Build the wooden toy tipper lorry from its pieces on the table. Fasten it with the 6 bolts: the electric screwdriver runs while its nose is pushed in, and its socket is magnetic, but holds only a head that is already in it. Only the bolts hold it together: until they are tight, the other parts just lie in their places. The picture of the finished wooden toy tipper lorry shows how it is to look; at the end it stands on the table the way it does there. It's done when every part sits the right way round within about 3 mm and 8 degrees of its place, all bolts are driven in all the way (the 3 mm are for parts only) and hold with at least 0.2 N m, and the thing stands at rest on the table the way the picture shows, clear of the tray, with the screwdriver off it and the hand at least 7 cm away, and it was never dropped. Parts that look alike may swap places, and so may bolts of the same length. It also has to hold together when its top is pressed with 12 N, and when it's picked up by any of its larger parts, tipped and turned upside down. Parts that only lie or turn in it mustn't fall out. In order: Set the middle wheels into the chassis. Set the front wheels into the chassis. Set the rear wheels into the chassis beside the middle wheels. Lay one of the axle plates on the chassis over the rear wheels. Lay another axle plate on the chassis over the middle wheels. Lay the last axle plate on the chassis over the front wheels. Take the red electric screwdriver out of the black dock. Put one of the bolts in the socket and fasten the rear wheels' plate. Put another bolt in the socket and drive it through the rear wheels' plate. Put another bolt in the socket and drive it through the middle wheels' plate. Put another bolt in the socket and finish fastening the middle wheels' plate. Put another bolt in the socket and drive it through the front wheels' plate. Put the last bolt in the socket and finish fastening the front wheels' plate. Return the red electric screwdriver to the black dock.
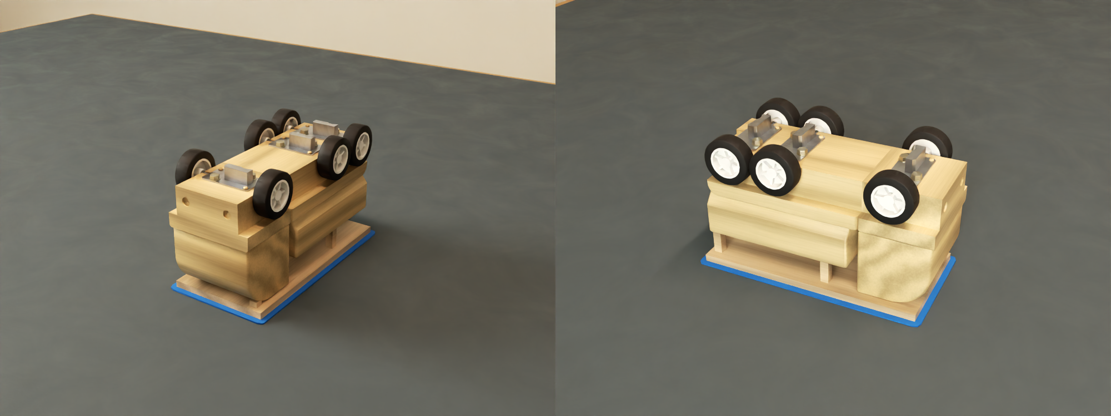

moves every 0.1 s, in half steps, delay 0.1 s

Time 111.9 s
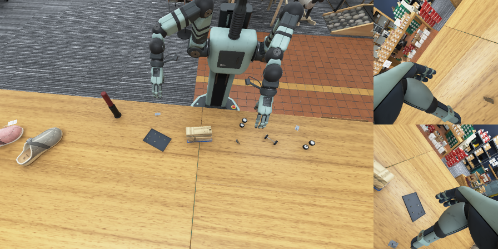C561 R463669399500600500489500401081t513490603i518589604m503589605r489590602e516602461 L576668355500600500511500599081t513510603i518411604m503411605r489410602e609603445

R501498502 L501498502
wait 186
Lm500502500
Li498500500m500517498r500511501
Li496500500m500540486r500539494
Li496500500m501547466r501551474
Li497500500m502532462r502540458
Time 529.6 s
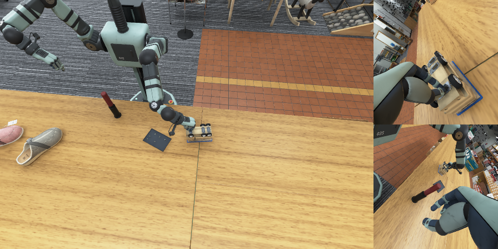C561 R329659425500600500596500472010t513524604i513556605m505537562r491534555e328602485 L501717365507600500401507486000t514465604i514454606m505462554r492464548e451641422

Lt500508501i499495500m500500501
Lt500513501i499492500m500500502r500501504
Lt499513501i499492500m500501505
Lt499506500m500503504r500501505
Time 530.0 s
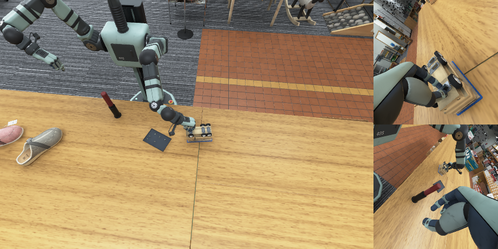C561 R329659425500600500596500472010t513524604i513556605m505537562r491534555e328602485 L501718365507600500401507486003t514472604i513450606m505462555r492464549e451641422

Lt499503500m500501504r500501504
Lm500501503r500501503
Lm500500502
Lm500500502r500500501
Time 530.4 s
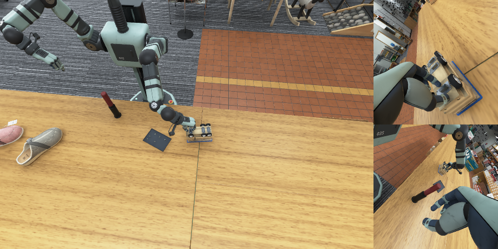C561 R329659425500600500596500472010t513524604i513556605m505537562r491534555e328602485 L501718365507600500401507486010t513477604i513445606m505464561r492466555e451641422

Lt499501501m500499501
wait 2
Lt499500500
hold
L501490502
L503480503
L500472503
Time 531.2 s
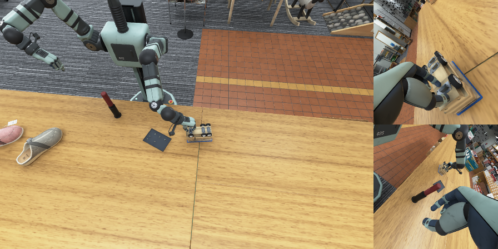C561 R329659425500600500596500472010t513524604i513556605m505537562r491534555e328602485 L501717365507600500401507486011t512477605i513445606m505463562r492466555e451641423

L500472503t500499500
L501482502
hold
hold
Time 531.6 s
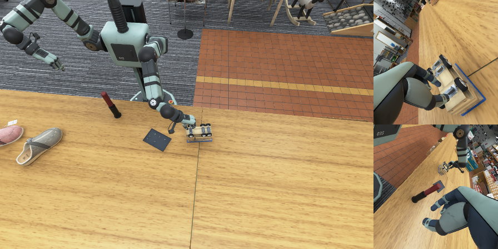C561 R329659425500600500596500472010t513524604i513556605m505537562r491534555e328602485 L501712365507600500401507486010t512477605i513445606m505463562r492466555e450638424

hold
hold
hold
hold
L500498503
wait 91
Lt500501500i500498500m500500501
Lt500509501i500489501m500499511r500501505
Lt500521501i502477501m499491528r499498524
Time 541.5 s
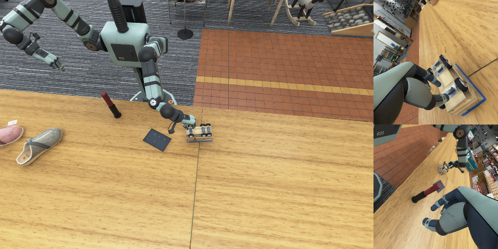C561 R329659425500600500596500472010t513524604i513556605m505537562r491534555e328602485 L501712365507600500401507486010t512477605i513445606m505463562r492466555e450638424

Lt500529499i503472499m498465539r498474544
Lt500525498i505479498m499454530r498450540
Li504488497m500459513r499452521
Lm500477501r500468502
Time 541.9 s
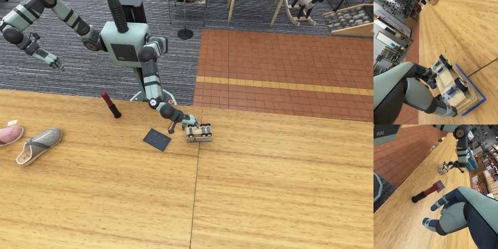C561 R329659425500600500596500472010t513524604i513556605m505537562r491534555e328602485 L501712365507600500401507486067t512504605i516416606m503434604r490443600e450638424

Lm500490499r500486498
Lr500493499
Li500497499
hold
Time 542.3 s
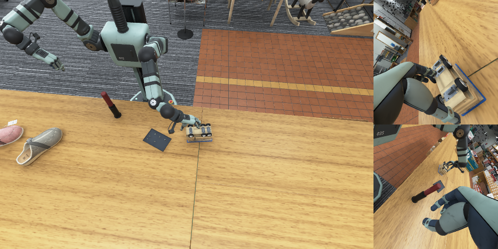C561 R329659425500600500596500472010t513524604i513556605m505537562r491534555e328602485 L501712365507600500401507486081t512510603i518414605m504411605r490410602e450638424

hold
hold
L500486503500502500500
L498464504500504500500
L488452510498516504500
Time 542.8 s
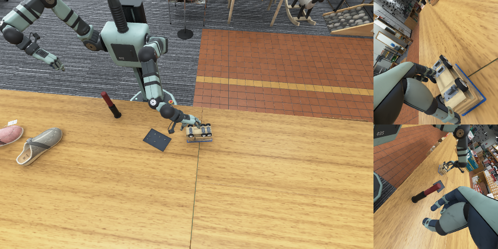C561 R329659425500600500596500472010t513524604i513556605m505537562r491534555e328602485 L501711365507600500401507486081t512510603i518412605m504411605r490410603e450638424

L473452517497536505500
L462462523495552507500
L456474525494556508500
L458482524494556508500
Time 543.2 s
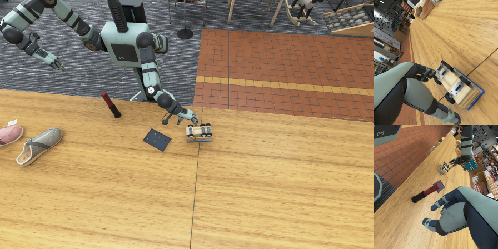C561 R329659425500600500596500472010t513524604i513556605m505537562r491534555e328602485 L495702368503600497401504510081t512510603i518412605m504411605r490410603e450623434

L459486523494556508500
L459486523491556508500
L459484526489556506500
L459484526488556504500
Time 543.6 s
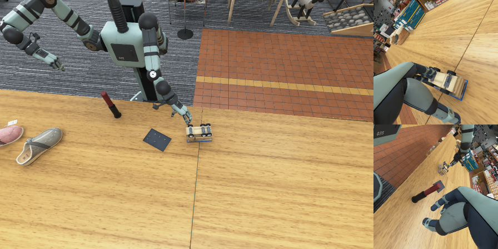C561 R329659425500600500596500472010t513524604i513556605m505537562r491534555e328602485 L486699372496600491413500550081t512510603i518412605m504411605r490410603e455611447

L458484524488556504500
L458484524488556504500
L461484524487554503500
L459484523486554501500
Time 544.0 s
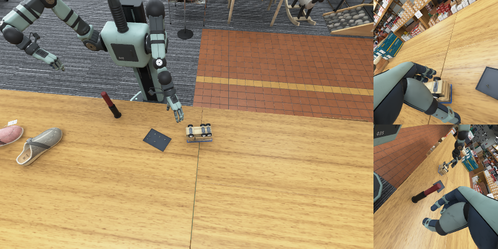C561 R329659425500600500596500472010t513524604i513556605m505537562r491534555e328602485 L476695377488598486441504581081t512510603i518412605m504411605r490410603e463605459

L459484523483554501500
L458484524483554501500e534498529
L458484524482554500500e499496514
L458484524480554498500e493496503
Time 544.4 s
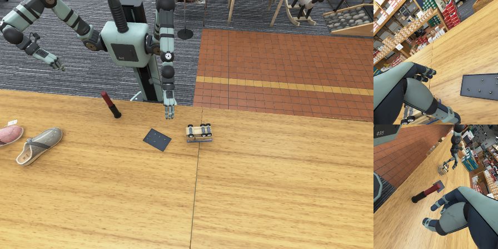C561 R329659425500600500596500472010t513524604i513556605m505537562r491534555e328602485 L467692381481596481478515596081t512510603i518412605m504411605r490410603e472603468

L458484524480554498500e507502499
L459484523480554498500e523508497
L458486524477552498500e522510490
L458486524476552496500e505508478
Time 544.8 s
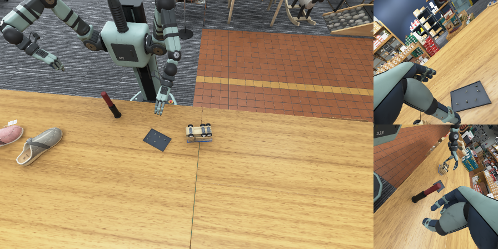C561 R329659425500600500596500472010t513524604i513556605m505537562r491534555e328602485 L457689386474594476518529594081t512510603i518412605m504411605r490410603e473603469

L458484524476552496500e488508466
L456484523475552495500e480510460
L455484524474552493500e488512463
L456484525472550494500
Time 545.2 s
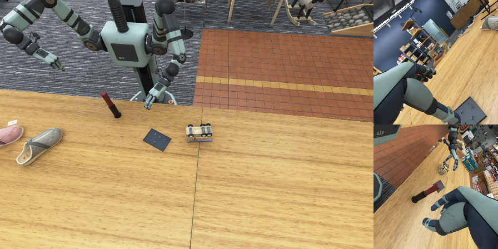C561 R329659425500600500596500472010t513524604i513556605m505537562r491534555e328602485 L448685390468590471552543574081t512510603i518412605m504411605r490410603e472605463

L461484524472550494500
L461484524471548493500
L458486524470548491500
L456486523470548491500
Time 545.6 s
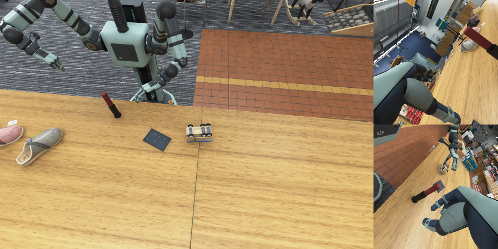C561 R329659425500600500596500472010t513524604i513556605m505537562r491534555e328602485 L438682395461585466576551540081t512510603i518412605m504411605r490410603e474607460

L456484523470546491500
L458484524468546490500
L458484524467544488500e503502497
L458486524467544488500e508502504
